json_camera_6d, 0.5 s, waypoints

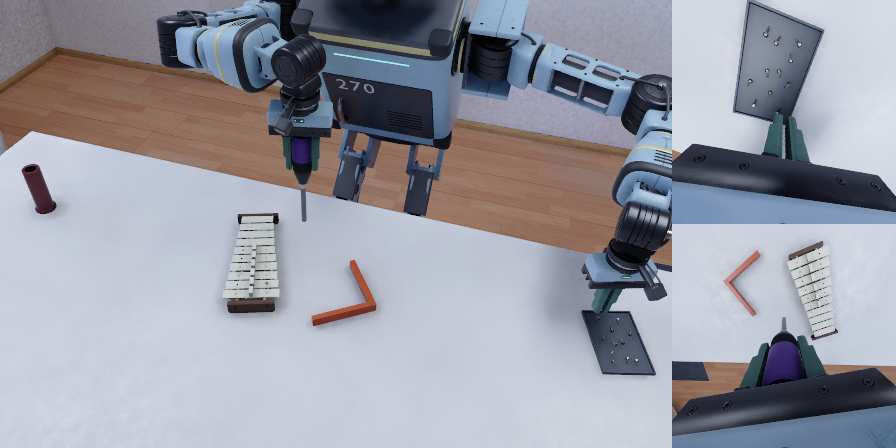R -64 -116 1177, -1 75 67, -100 -5 5, 38. L 507 155 1192, -4 73 68, -100 1 -6, 6. Base. Camera 965, 0 -75 -67
{"right": {"position": [-0.064, -0.116, 1.177], "rotation": [-0.072, 0.664, -0.745, -0.997, -0.055, 0.048], "gripper": 0.038}, "left": {"position": [0.507, 0.155, 1.192], "rotation": [0.047, 0.685, -0.727, -0.998, 0.006, -0.059], "gripper": 0.006}, "base": [0.000, 0.000, 0.000]}

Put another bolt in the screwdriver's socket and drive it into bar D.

{"right": {"position": [-0.063, -0.117, 1.176], "rotation": [-0.072, 0.664, -0.744, -0.997, -0.055, 0.048], "gripper": 0.001}, "left": {"position": [0.536, 0.181, 1.204], "rotation": [-0.127, 0.664, -0.737, -0.992, -0.087, 0.093], "gripper": 0.008}, "base": [0.000, 0.000, 0.000]}
